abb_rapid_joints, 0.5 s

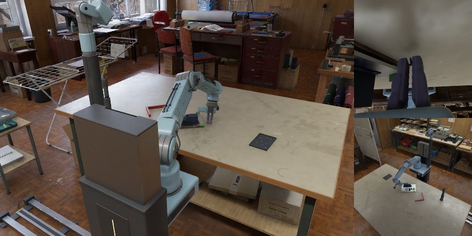R joints -17 63 -21 60 -15 99 131, 650 75 783, -39 -8 -92, 28 -96 -3, 6. Torso joints 431. Base. Camera -696 -570 1543, 75 49 -44, 54 -84 -2
MoveAbsJ [-17.0,63.5,-20.9,60.2,-14.9,98.7,131.2], vmax, fine, tool0;
g_MoveTo 5.7;
Set_torso [431.4];
Set_base [0.0,0.0,0.0];

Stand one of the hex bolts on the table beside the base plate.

MoveAbsJ [-18.5,65.3,-22.5,58.3,-17.3,100.5,132.6], vmax, fine, tool0;
g_MoveTo 0.2;
